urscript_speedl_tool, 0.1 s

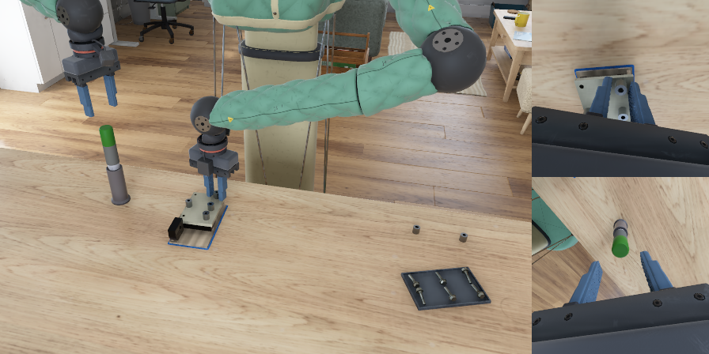R -374 456 978, 0 100 0, -56 0 -83, 56. L -123 673 941, 0 100 -1, 87 -1 -49, 25. Base. Camera 721, 0 55 83, 100 0 0

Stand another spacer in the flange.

speedl(in_tool([0.000, 0.000, 0.000, 0.00, 0.00, 0.00]), a=5) # right
rq_move(126) # right
speedl(in_tool([0.009, 0.030, -0.075, 0.00, 0.00, 0.00]), a=5) # left
rq_move(197) # left
set_base([0.000, 0.000, 0.00])
